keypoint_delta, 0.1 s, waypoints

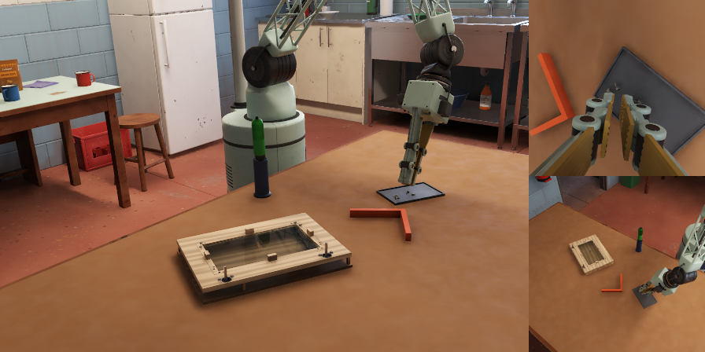R 347 518 1341, -32 86 -39, 61 51 61, 10. Base. Camera 574, -2 35 94, 100 5 0

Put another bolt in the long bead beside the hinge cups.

R512512518491473469467479478 B500500500
